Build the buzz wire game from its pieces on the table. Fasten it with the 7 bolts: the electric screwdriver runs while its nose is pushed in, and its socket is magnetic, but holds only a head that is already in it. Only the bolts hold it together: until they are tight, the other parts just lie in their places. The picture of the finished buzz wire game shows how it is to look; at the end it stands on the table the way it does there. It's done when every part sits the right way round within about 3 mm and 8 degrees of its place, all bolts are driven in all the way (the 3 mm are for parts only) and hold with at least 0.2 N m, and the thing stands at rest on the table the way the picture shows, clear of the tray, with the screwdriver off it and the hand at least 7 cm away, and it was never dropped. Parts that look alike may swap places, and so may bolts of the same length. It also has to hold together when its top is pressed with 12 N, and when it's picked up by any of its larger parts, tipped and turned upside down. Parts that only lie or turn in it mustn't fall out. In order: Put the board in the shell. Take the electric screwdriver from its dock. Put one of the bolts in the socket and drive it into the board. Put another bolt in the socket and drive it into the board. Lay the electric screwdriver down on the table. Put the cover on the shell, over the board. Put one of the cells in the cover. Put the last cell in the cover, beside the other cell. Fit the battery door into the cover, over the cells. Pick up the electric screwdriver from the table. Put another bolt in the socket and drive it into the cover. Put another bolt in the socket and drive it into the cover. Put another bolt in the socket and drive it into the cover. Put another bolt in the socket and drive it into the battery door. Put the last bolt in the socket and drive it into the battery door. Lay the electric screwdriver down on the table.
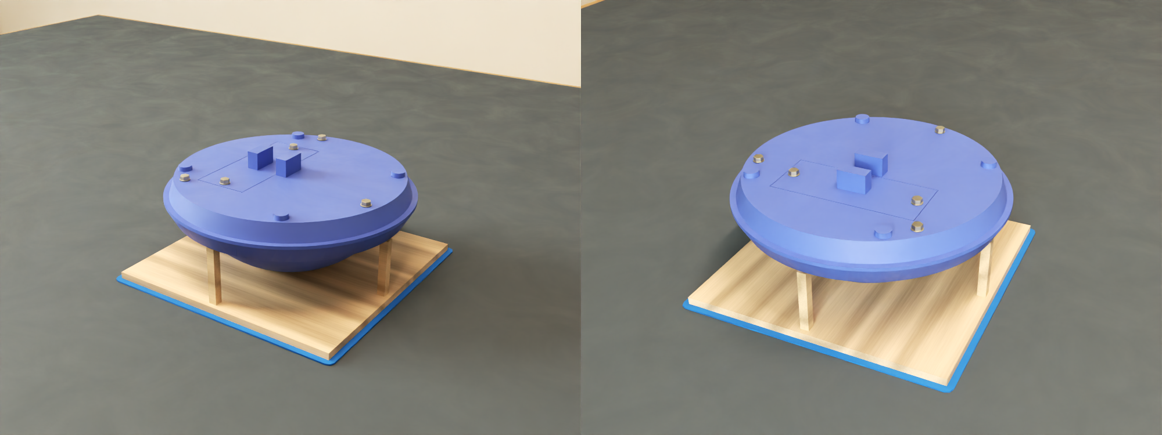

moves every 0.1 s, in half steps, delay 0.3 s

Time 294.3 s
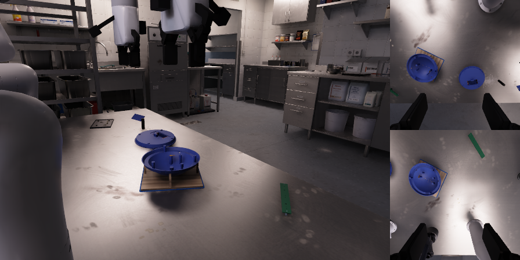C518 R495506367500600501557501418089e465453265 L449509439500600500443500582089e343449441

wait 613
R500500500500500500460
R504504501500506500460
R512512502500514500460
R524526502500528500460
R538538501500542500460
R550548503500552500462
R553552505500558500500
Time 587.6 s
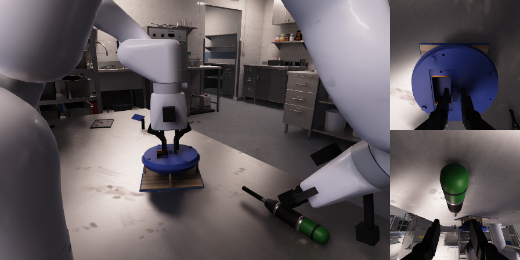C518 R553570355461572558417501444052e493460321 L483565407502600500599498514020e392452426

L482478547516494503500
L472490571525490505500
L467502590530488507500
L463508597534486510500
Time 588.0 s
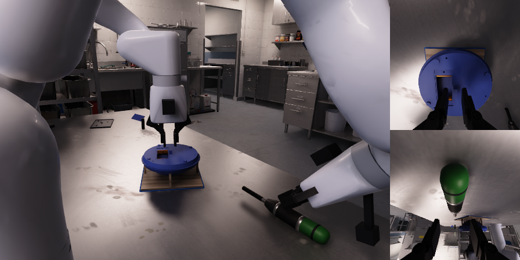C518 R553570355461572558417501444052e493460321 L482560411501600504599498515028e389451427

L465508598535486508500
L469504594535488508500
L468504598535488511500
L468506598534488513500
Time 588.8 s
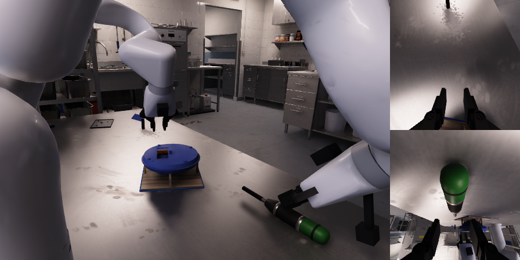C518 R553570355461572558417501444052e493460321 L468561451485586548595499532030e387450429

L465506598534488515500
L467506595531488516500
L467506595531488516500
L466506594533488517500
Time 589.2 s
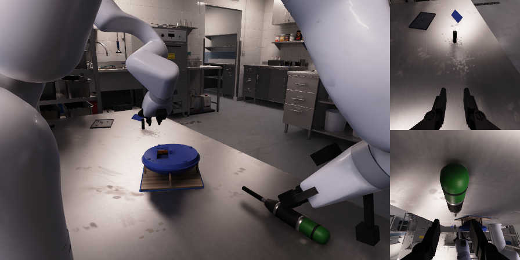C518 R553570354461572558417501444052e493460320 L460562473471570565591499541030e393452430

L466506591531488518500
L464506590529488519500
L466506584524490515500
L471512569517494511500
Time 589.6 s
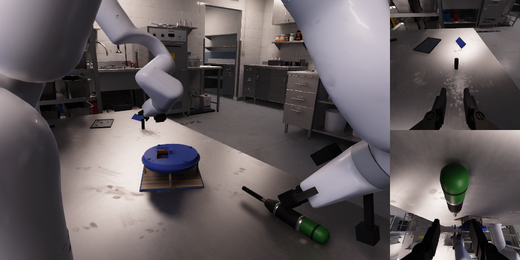C518 R553570354461572558417501444052e493460320 L453564493457549576587500550030e403457430

L476516553510496506500
L479516540
L485514524502500501500
L494506510
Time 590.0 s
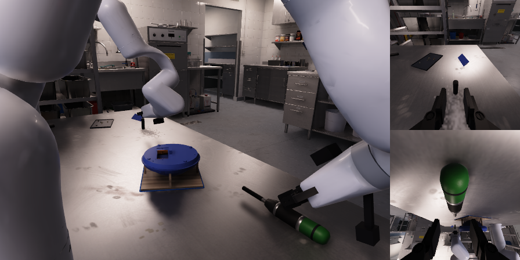C518 R553570354461572558417501444052e493460320 L446565510448532579583500555030e413465432

hold
hold
hold
hold
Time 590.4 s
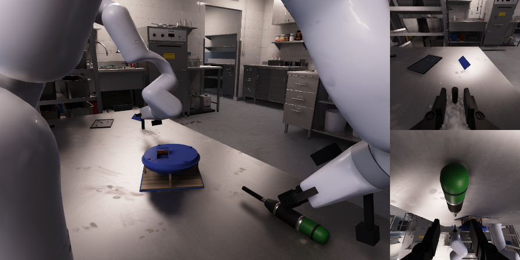C518 R553570355461572558417501444052e493460320 L443568515446530579583500556030e416467434

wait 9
L499502504
L493506512
L489510517
L487512518
L492510516
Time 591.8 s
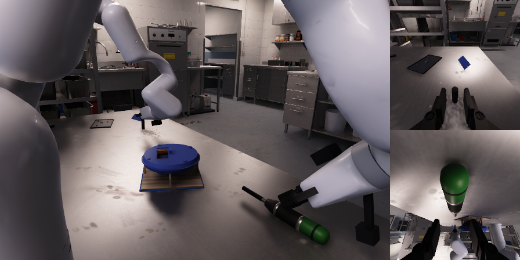C518 R553570355461572558417501444052e493460321 L443568515447531579583500556030e415467434

L489508517
L487508515
L490506512
L495504509
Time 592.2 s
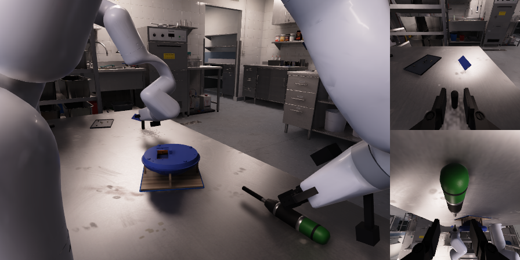C518 R553570354461572558417501444052e493460320 L440570519447530579583500556030e417468436

L497502503
hold
hold
hold
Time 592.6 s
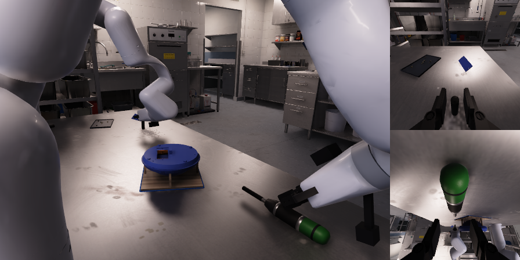C518 R553570354461572558417501444052e493460320 L439571521447530579583500556030e417469436

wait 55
L500500500500500500470
hold
hold
hold
hold
hold
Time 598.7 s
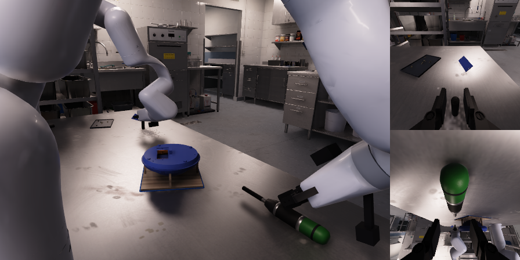C518 R553570355461572558417501444052e493460320 L438571521447530579583500556030e417469436

hold
hold
hold
L500488500
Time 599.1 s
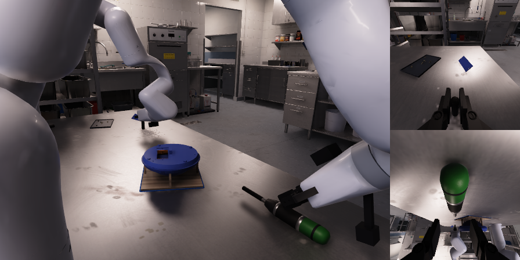C518 R553570355461572558417501444052e493460320 L438571521447530579583500556014e417469436

L501472498
L512458492497502497500
L524452484493504496500
L544446472486506491500
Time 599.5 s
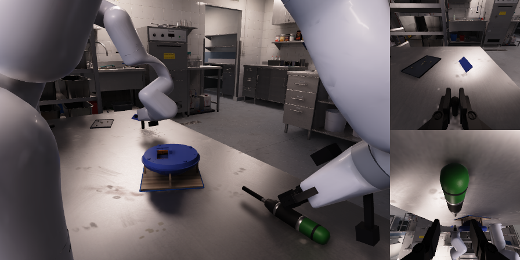C518 R553570354461572558417501444052e493460320 L438570521447530579583500556014e416468436

L560442459482506487500
L571442450477508486500
L569450445475510487500
L568454437474512484500
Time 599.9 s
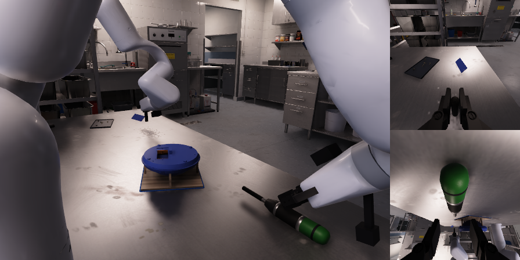C518 R553570354461572558417501444052e493460320 L445559517451539578585500553014e409461435

L564462426473510485500
L553476414473510488500
L544486407473510488500
L539496403473510488500
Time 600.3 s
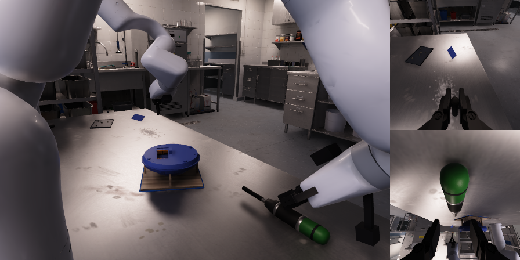C518 R553570355461572558417501444052e493460321 L460548503463558573589499546014e398454434

L536500400472510487500
L533500398472510487500
L531502401472510490500
L528504401472510493500
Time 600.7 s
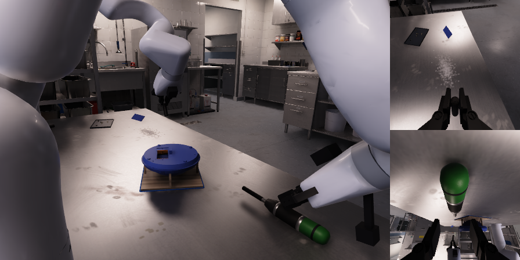C518 R553570355461572558417501444052e493460320 L471545480476576560593500538014e391451432

L531504398471512491500
L526506397471512491500
L519510396469510490500
L506516393468510492500
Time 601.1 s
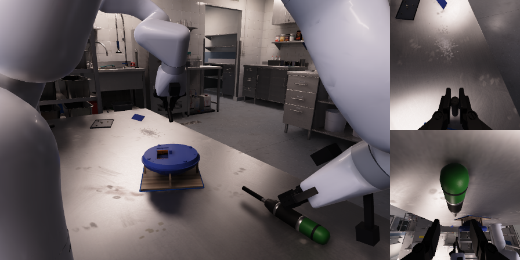C518 R553570355461572558417501444052e493460320 L478546457486588545595500530014e388450431

L494522398470512493500
L483528402470512493500
L477528406468510494500
L477532421473508495500
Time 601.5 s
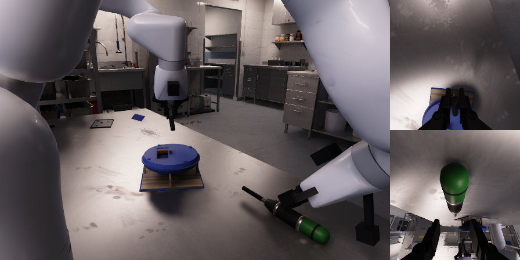C518 R553570355461572558417501444052e493460320 L480549435495597524598500522014e385449430

L483534439478508495500
L488534464486504498500
L493530486493502499500
L496520499
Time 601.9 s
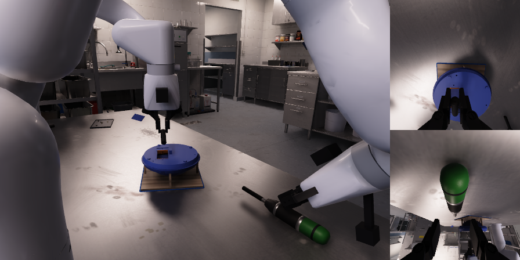C518 R553570354461572558417501444052e493460320 L475556417500600506599500514014e381448429

L497510500
hold
hold
hold
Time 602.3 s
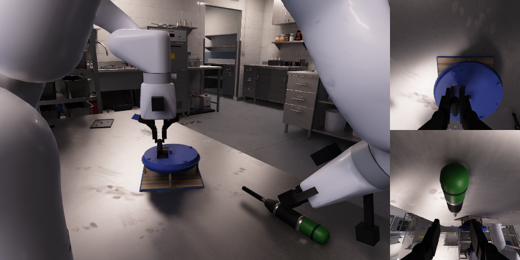C518 R553570355461572558417501444052e493460320 L475560415500600502599500513014e383448429

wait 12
L500502500
L501510498
L500518497
L498520499
L500518500
L500516500
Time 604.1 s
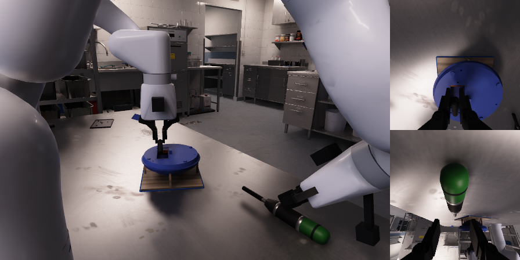C518 R553570354461572558417501444052e493460320 L475561415500600502599500514014e383448429

L500512500
L500508497
hold
L498504496
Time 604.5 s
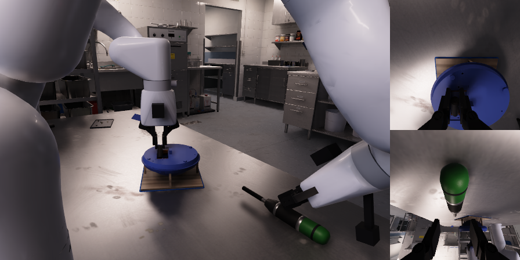C518 R553570354461572558417501444052e493460320 L474565415500600502599500514014e385449429

hold
hold
hold
hold
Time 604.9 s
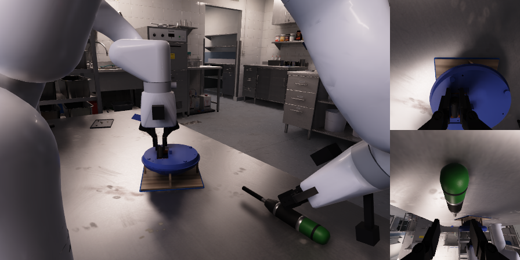C518 R553570355461572558417501444052e493460320 L474566415500600502599500514014e386449428

hold
L503498497500500500514
L503498500500500500506
hold
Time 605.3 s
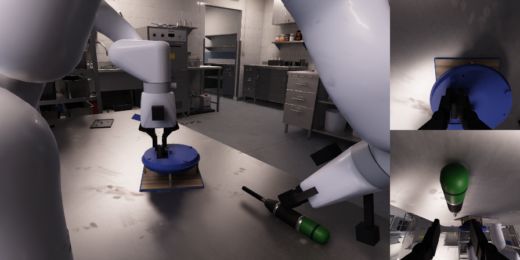C518 R553570354461572558417501444052e493460320 L474566415500600502599500514014e386449428

hold
L499496502
L500482500
L501470498
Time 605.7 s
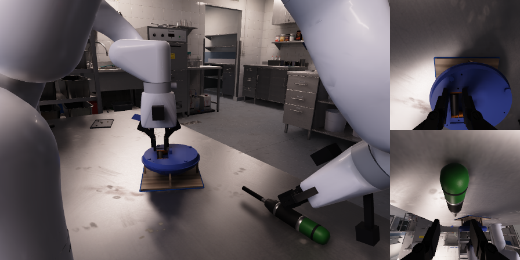C518 R553570355461572558417501444052e493460320 L475566414500600503599500513025e386449428

L501468498
L498480499
L500488500
hold
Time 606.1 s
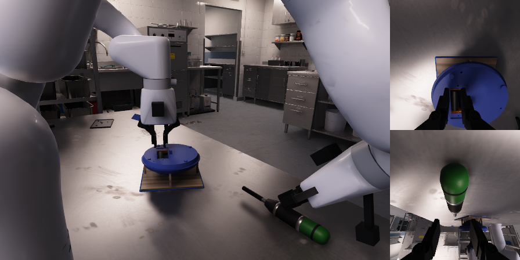C518 R553570355461572558417501444052e493460320 L475562414500600502599499514020e384449429

L500500500
hold
hold
hold
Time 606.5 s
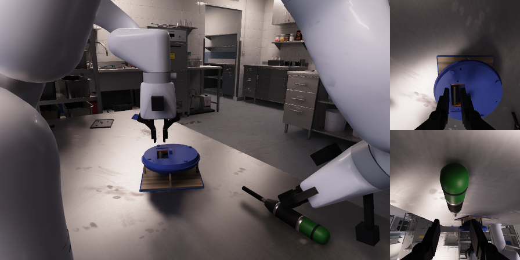C518 R553570354461572558417501444052e493460320 L475559414500600503599500514020e382448429

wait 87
L497500503500498500508
L493500512500492500500
L484500528500484500500
L472502549500474500500
L462502567500464500500
L453502578500458500500
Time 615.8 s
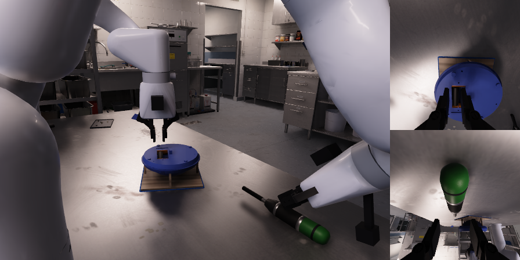C518 R553570355461572558417501444052e493460320 L473559416500600503598500518023e382448429

L448500581500458500500
L445500582500458500500
L443498580500460500500
L439498579500462500500e447500513
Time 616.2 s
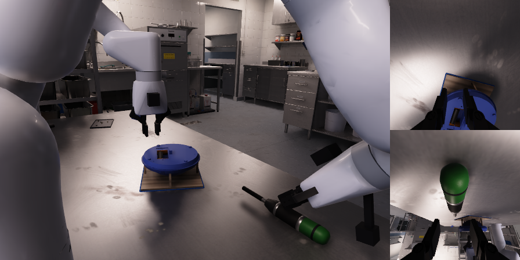C518 R553570354461572558417501444052e493460320 L464560431499600502590499544028e374446432

L435498581500462500500
L430500577499464502500
L431500573499468502500
L429500576500468500500
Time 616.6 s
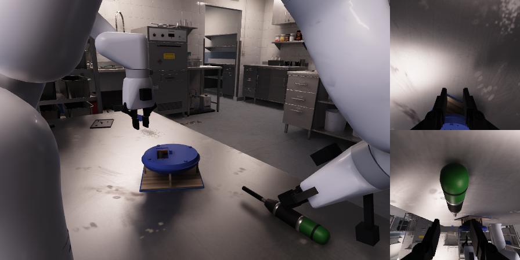C518 R553570355461572558417501444052e493460321 L451559449499600502572499569028e362446434

L430500572502470501500
L425498571502470501500
L424500567500472500500e455512486
L422504568500472500500
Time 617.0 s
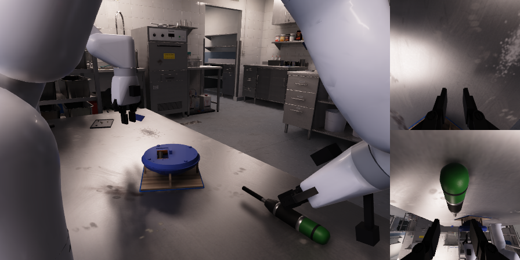C518 R553570355461572558417501444052e493460320 L436559465499600501553500585028e350447434

L421504570502472501500
L422502565502474501500
L421498567502472501500
L424500567500472503500e495502488
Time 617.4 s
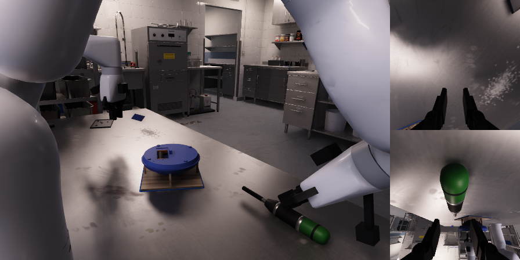C518 R553570354461572558417501444052e493460320 L419560480499600500533500594028e341449430

L427502569502472501500
L421502572500472500500
L424500569500472500500
L424498572502472501500
